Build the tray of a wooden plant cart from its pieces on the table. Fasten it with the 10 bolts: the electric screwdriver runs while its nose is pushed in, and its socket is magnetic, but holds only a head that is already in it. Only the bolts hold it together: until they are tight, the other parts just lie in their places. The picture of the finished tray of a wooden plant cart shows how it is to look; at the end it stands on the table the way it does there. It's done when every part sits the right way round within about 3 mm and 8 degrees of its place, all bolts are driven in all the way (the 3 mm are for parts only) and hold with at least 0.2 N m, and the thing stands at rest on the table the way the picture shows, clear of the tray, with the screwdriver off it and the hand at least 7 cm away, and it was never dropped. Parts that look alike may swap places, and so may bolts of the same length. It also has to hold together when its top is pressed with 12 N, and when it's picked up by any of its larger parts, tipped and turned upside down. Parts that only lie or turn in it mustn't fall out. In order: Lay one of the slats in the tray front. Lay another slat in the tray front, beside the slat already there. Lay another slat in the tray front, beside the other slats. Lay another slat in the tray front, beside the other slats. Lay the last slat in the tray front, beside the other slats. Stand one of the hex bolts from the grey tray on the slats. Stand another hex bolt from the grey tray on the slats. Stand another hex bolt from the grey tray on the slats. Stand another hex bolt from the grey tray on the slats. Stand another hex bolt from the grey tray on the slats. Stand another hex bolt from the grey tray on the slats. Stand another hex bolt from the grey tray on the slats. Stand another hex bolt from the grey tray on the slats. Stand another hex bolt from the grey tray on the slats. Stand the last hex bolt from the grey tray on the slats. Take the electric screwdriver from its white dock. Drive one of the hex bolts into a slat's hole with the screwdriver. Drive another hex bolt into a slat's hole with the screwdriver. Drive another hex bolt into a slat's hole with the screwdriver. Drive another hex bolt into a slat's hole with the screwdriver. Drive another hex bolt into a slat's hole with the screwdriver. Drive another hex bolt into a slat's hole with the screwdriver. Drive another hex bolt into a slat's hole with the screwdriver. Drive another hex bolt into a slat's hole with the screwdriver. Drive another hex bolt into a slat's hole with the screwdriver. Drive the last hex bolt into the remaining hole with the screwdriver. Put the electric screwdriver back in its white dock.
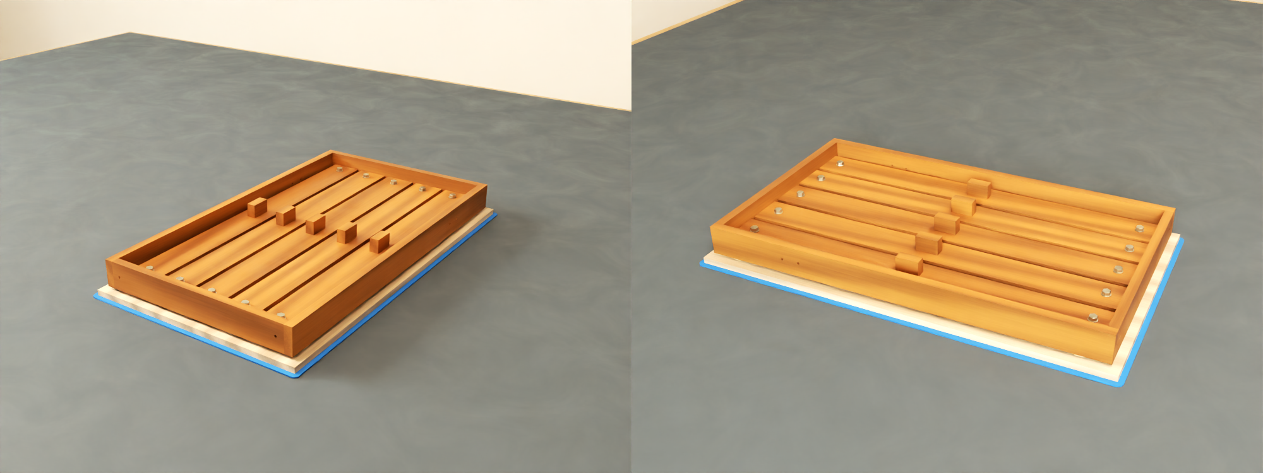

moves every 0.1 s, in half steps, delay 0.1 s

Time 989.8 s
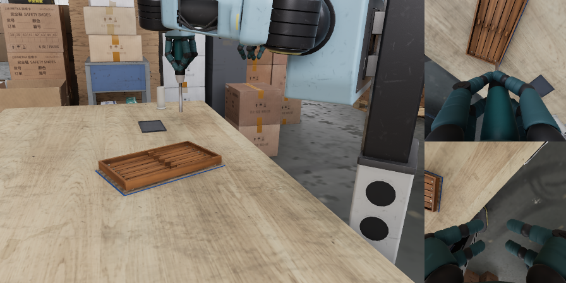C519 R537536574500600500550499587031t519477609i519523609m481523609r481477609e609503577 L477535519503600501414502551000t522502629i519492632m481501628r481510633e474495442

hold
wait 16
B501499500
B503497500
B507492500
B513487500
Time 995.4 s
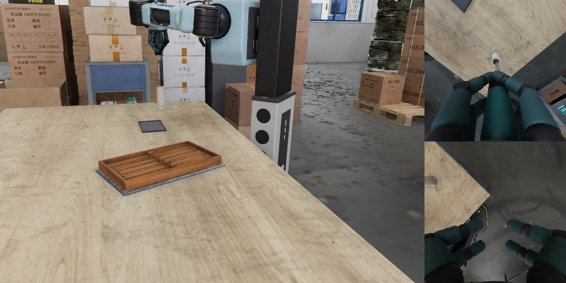C519 R498536731500600500549499587031t519477609i519523609m481523609r481477609e571503735 L439535676503600501414502551000t522502629i519492632m481501628r481510633e435495600

hold
hold
hold
hold
hold
hold
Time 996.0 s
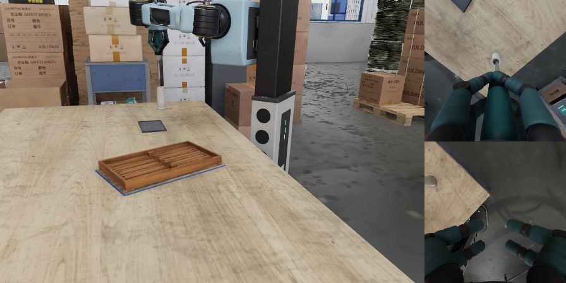C519 R498536731500600500549499587031t519477609i519523609m481523609r481477609e571503735 L439535676503600501414502551000t522503629i519492632m481501628r481510633e435495600

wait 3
L503500497
L506508498
L509518498
L510528499
L509530498502502499500
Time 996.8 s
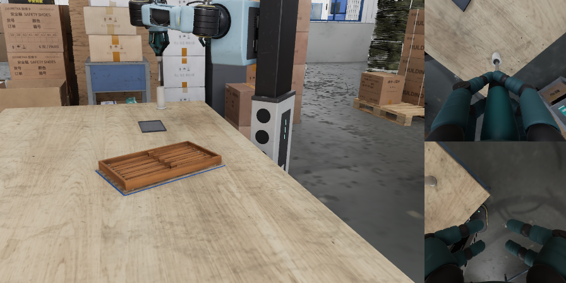C519 R498536731500600500549499587031t519477609i519523609m481523609r481477609e571503735 L440536676503600501414502551000t522503629i519492632m481501628r481510633e435495600

L507528499
L505520496
L502510496
hold
hold
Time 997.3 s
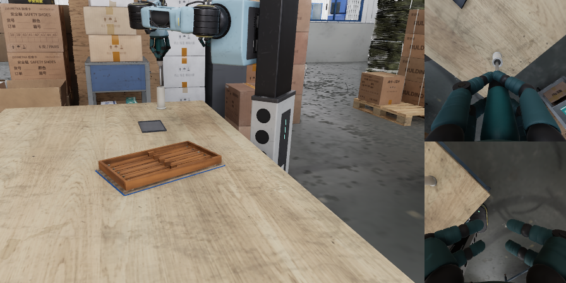C519 R498536731500600500549499587031t519477609i519523609m481523609r481477609e571503735 L440541676503600501414502551000t522503629i519492632m481501628r481510633e435498599

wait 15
L500500497
L502508499500500503500
L502520499
L502540499
L500558497
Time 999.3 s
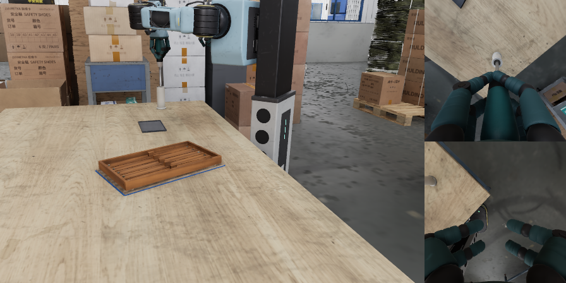C519 R498536731500600500549499587031t519477609i519523609m481523609r481477609e571503735 L440543676503600501414502551000t522503629i519492632m481500628r481510633e435499599

L499568496
L499570496
L500572494
L502570496
L502562496
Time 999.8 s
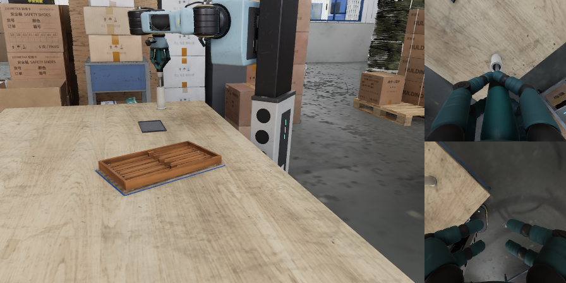C519 R498536731500600500549499587031t519477609i519523609m481523609r481477609e571503735 L440555676502600501414502551000t522503629i519492632m481500628r481510633e434505599

L502548496
hold
L502512496
hold
hold
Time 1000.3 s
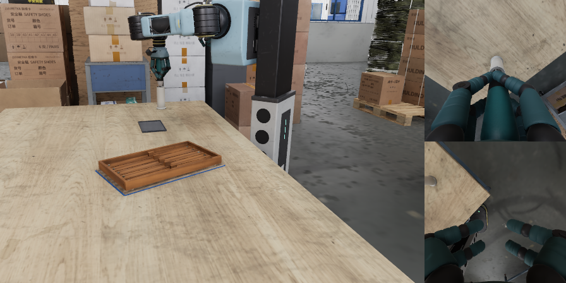C519 R498536731500600500549499587031t519477609i519523609m481523609r481477609e571503735 L440565676502600501414501551000t522503629i519492632m481500628r481510633e435509598

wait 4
L500498497
L500502497
L500506497
L500510497
L500512497
L502512496
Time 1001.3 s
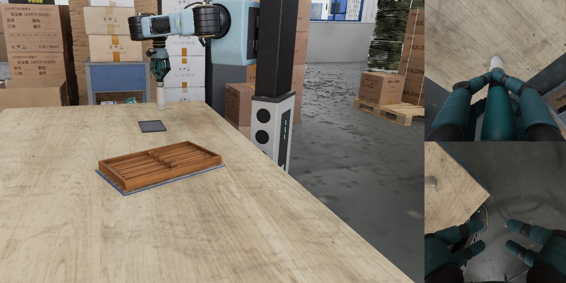C519 R498536731500600500549499587031t519477609i519523609m481523609r481477609e571503735 L440566676502600501414501551000t522503629i519492632m481500628r481510633e435509598

L503512497
L503512497
L503512497
L502514496
L500514494
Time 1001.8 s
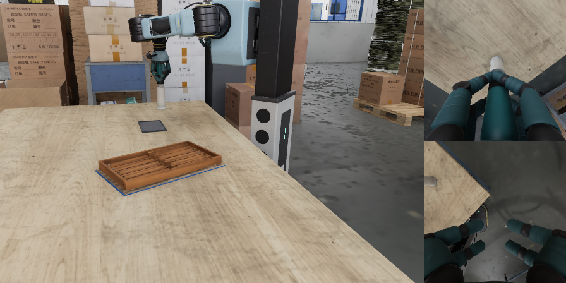C519 R498536731500600500549499587031t519477609i519523609m481523609r481477609e571503735 L440569676502600501414501551000t522502629i519492632m481500628r481510633e435511598

L499496496
L500496497
hold
hold
hold
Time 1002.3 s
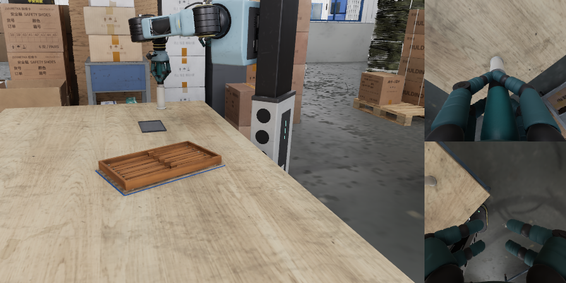C519 R498536731500600500549499587031t519477609i519523609m481523609r481477609e570503735 L440569676502600501414501551000t522502629i519492632m481500628r481510633e435511598

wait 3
L499500496
L499502496500498500500
L499504496
L499506496
L500508497t499496498i500510495m500506497r500488495
L500510497t501500500i500499500m500500501r500501500
Lt500502500i500498500m500498500r500502500
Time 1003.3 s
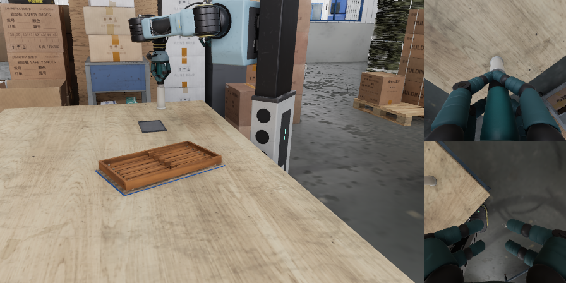C519 R498536731500600500549499587031t519477609i519523609m481523609r481477609e571503735 L440569676502600501414501551000t522503629i519492632m481500628r481510633e435511598

Lt499505500i500496499m500496500r500504499
Lt498510501i500493499m500489501r500508498
Lt497513502i500493499m500485503
Lt496515504i500496500m500481505r500506499
Lt497514504i500499500m500480506r500502499
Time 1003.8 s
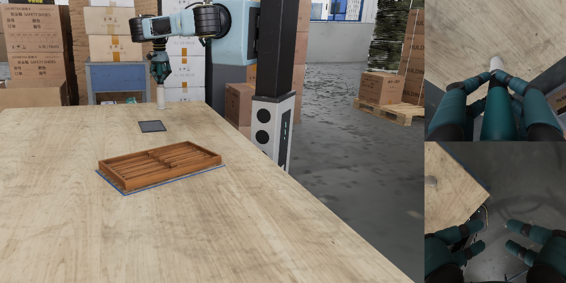C519 R498536731500600500549499587031t519477609i519523609m481523609r481477609e570503735 L440569676502600501414501550009t521510628i519484631m481495627r481517632e435511598

Lt497520502i500493500m500480502r500506499
Lt498513501m500491501r500505500
L500508497t499502500m500498500
Lt500495499
Lt501504499i500489500m500492500r500511500
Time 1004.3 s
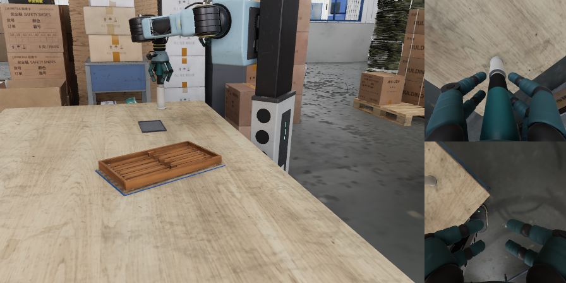C519 R498536731500600500549499587031t519477609i519523609m481523609r481477609e570503735 L440569676502600501414501550034t518527632i519478631m481475631r481523631e435511599

Lr500510500
hold
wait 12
L500506497
L500502497
L502492499
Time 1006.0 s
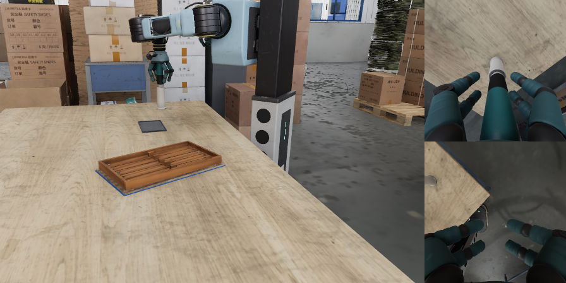C519 R498536731500600500549499587031t519477609i519523609m481523609r481477609e570503735 L440569676502600501414501550049t519533631i519467631m481467631r481532631e435511598

L502478499
L502454499
L503424497
L503400497
L503386497
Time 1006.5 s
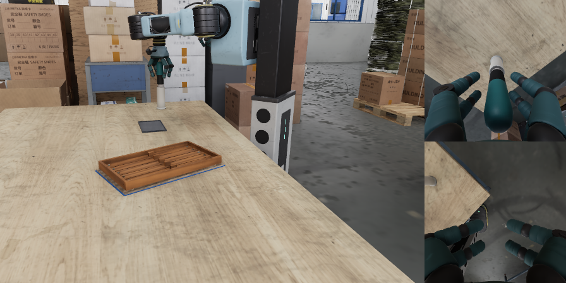C519 R498536731500600500549499587031t519477609i519523609m481523609r481477609e571503735 L440562677502600501414501550049t519533631i519467631m481467631r481532631e435508598

L502384496
L502390496
L503408495
L503432495
L502456496
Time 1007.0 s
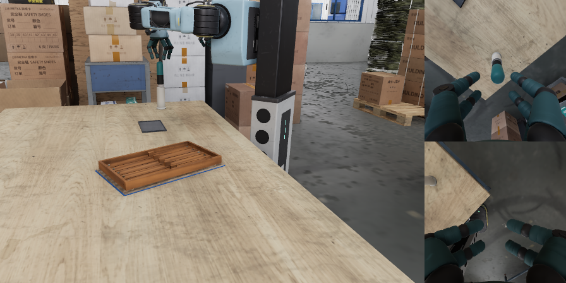C519 R498536731500600500549499587031t519477609i519523609m481523609r481477609e571503735 L440541676502600501414501550049t519533631i519467631m481467631r481532631e435499599

hold
hold
hold
L503498497
hold
hold
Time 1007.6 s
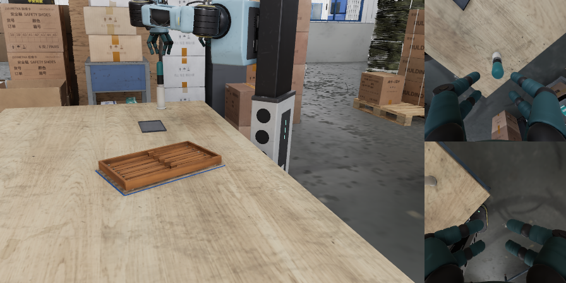C519 R498536731500600500549499587031t519477609i519523609m481523609r481477609e571503735 L440537676502600501414501551049t519533631i519467631m481467631r481532631e435496600

hold
hold
hold
hold
hold
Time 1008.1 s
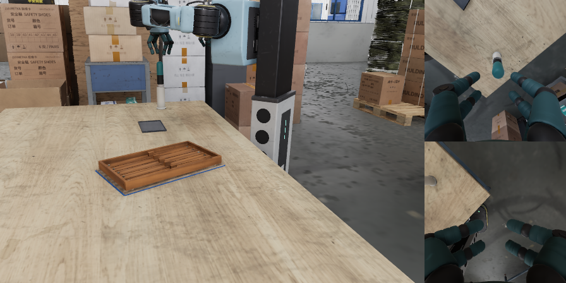C519 R498536731500600500549499587031t519477609i519523609m481523609r481477609e571503735 L441537676502600501414501551049t519533631i519467631m481467631r481532631e435496600

hold
hold
hold
hold
hold
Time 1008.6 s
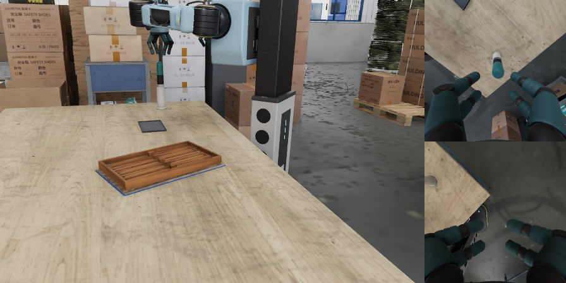C519 R498536731500600500549499587031t519477609i519523609m481523609r481477609e571503735 L441537676502600501414501551049t519533631i519467631m481467631r481532631e435496600

done
